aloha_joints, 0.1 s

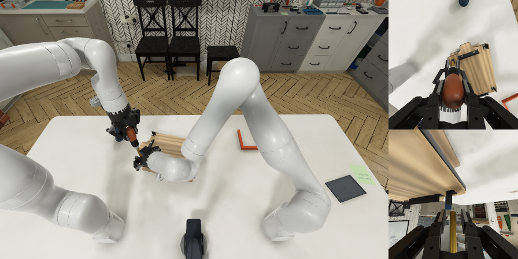R joints 45 49 -42 118 -48 -54 -135, 326 232 897, 52 62 -59, -77 64 0, 30. L joints 10 -2 -7 111 -1 71 -72, 332 239 1057, 1 -2 -100, 82 -57 2, 34. Camera -84 -1 1581, 63 -1 -77, -1 -100 0
[0.174, -0.032, -0.122, 1.931, -0.020, 1.231, -1.252, 0.40, 0.791, 0.847, -0.731, 2.052, -0.831, -0.948, -2.348, 0.35]

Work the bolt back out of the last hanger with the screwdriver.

[0.174, -0.033, -0.122, 1.929, -0.020, 1.234, -1.252, 0.00, 0.791, 0.847, -0.731, 2.052, -0.831, -0.948, -2.348, 0.35]
